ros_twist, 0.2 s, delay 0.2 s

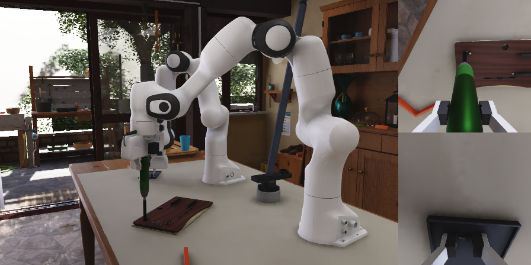R 347 -577 16, 1 0 -100, 90 -43 1, 18. L 548 27 219, 2 -4 -100, -79 -61 1, 33. Camera 863 1145 487, -42 -90 -14, -90 43 -1

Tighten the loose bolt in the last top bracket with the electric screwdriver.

right_twist: {linear: {x: 0.000, y: 0.000, z: 0.000}, angular: {x: 0.00, y: 0.00, z: 0.00}}
right_gripper: {position: 0.012}
left_twist: {linear: {x: 0.000, y: 0.000, z: 0.000}, angular: {x: 0.00, y: 0.00, z: 0.00}}
left_gripper: {position: 0.000}
